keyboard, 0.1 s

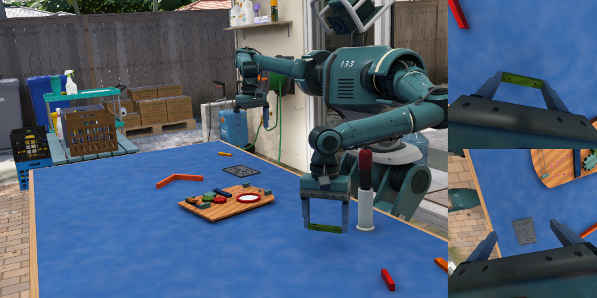R 85 315 1648, 0 100 0, -87 0 -50, 110. L 214 445 1014, -1 100 0, -90 -1 44, 80. Base. Camera 520, -2 23 97, 100 7 0

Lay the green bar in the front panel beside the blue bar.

L> a10 r1 w19 e1 x11
